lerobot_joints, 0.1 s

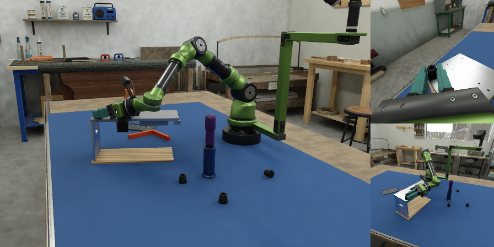R joints -5 49 28 82 -133 90 -84, 614 46 183, 69 -67 -28, -69 -72 1, 24. Camera 768 1223 473, -36 -89 -27, -93 38 1
{"j1.pos": -4.7, "j2.pos": 49.1, "j3.pos": 27.7, "j4.pos": 82.2, "j5.pos": -132.8, "j6.pos": 90.2, "j7.pos": -84.2, "grip.pos": 26}

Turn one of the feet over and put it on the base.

{"j1.pos": -4.7, "j2.pos": 49.1, "j3.pos": 27.7, "j4.pos": 82.2, "j5.pos": -132.8, "j6.pos": 90.2, "j7.pos": -84.2, "grip.pos": 39}
